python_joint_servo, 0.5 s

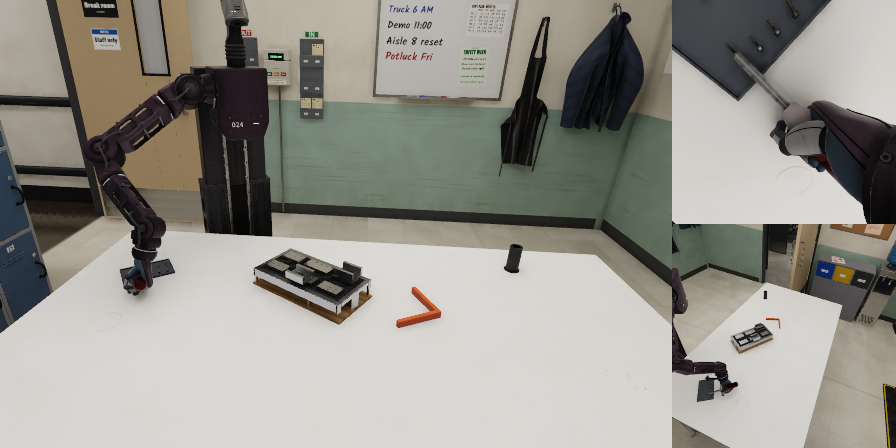R joints 19 61 -64 88 28 -58 -48, 343 -444 18, 17 -85 -51, 7 52 -85, 0, tips 30 55 85, 16 28 62, 4 27 61, -8 23 59, -18 23 58. Torso joints 773. Base. Camera 1461 -366 671, -81 43 -41, 46 89 2
arm.servo_j([0.334, 1.072, -1.115, 1.538, 0.493, -1.006, -0.830])
arm.gripper.move(0.000)
arm.move_thumb(0.030, 0.055, 0.085)
arm.move_index(0.016, 0.028, 0.062)
arm.move_middle(0.004, 0.027, 0.061)
arm.move_ring(-0.008, 0.023, 0.059)
arm.move_little(-0.018, 0.023, 0.058)
torso.move(0.773)
base.move(0.000, 0.000, 0.000)

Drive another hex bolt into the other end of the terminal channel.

arm.servo_j([0.322, 1.082, -1.114, 1.555, 0.488, -1.009, -0.811])
arm.move_thumb(0.029, 0.056, 0.085)
arm.move_index(0.018, 0.038, 0.045)
arm.move_middle(0.005, 0.037, 0.047)
arm.move_ring(-0.009, 0.034, 0.042)
arm.move_little(-0.019, 0.035, 0.037)
